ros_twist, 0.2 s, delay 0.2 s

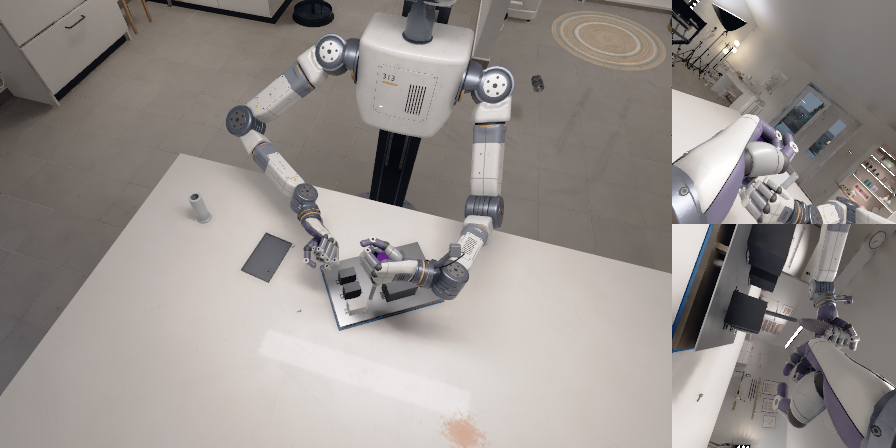R 614 -94 883, 98 1 -22, 6 96 28, 4, tips 18 34 106, 18 61 108, 7 44 74, -10 40 66, -21 39 59. L 588 11 1042, -48 -87 4, -86 46 -23, 0, tips 37 -65 102, 20 -36 71, 5 -34 71, -9 -29 69, -21 -28 68. Base. Camera 1045 81 1784, -54 -16 -83, -30 95 2

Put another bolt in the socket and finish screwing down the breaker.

right_twist: {linear: {x: 0.007, y: -0.011, z: 0.019}, angular: {x: -0.06, y: 0.91, z: -0.32}}
right_gripper: {position: 0.003}
right_thumb: {thumb_x: 0.000, thumb_y: 0.000, thumb_z: 0.000}
right_index: {index_x: 0.000, index_y: 0.000, index_z: 0.000}
right_middle: {middle_x: 0.000, middle_y: 0.000, middle_z: 0.000}
right_ring: {ring_x: 0.000, ring_y: 0.000, ring_z: 0.000}
right_little: {little_x: 0.000, little_y: 0.000, little_z: 0.000}
left_twist: {linear: {x: 0.003, y: -0.002, z: -0.049}, angular: {x: 0.01, y: 0.03, z: 0.00}}
left_gripper: {position: 0.000}
left_thumb: {thumb_x: 0.000, thumb_y: 0.000, thumb_z: 0.000}
left_index: {index_x: 0.000, index_y: 0.000, index_z: 0.000}
left_middle: {middle_x: 0.000, middle_y: 0.000, middle_z: 0.000}
left_ring: {ring_x: 0.000, ring_y: 0.000, ring_z: 0.000}
left_little: {little_x: 0.000, little_y: 0.000, little_z: 0.000}
cmd_vel: {linear: {x: 0.000, y: 0.000}, angular: {z: 0.00}}
